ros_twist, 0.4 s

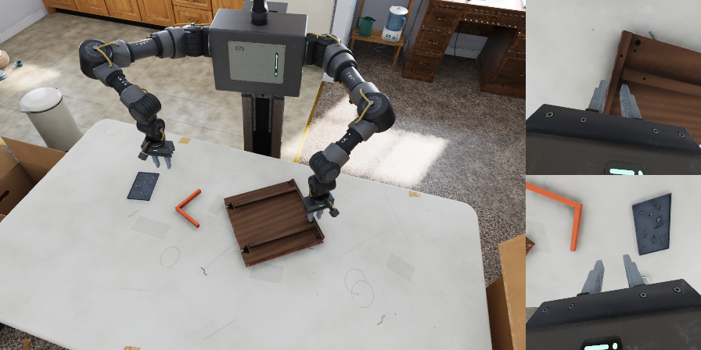R 450 -330 151, 0 0 -100, 0 -100 0, 35. L 553 285 61, 0 0 -100, 46 -89 0, 25. Base. Camera 1302 173 1166, -64 -8 -76, -13 99 1

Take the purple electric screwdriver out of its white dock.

right_twist: {linear: {x: 0.000, y: 0.000, z: 0.000}, angular: {x: 0.00, y: 0.00, z: 0.00}}
right_gripper: {position: 0.035}
left_twist: {linear: {x: 0.017, y: 0.007, z: 0.085}, angular: {x: 0.00, y: 0.00, z: 0.00}}
left_gripper: {position: 0.025}
cmd_vel: {linear: {x: 0.000, y: 0.000}, angular: {z: 0.000}}
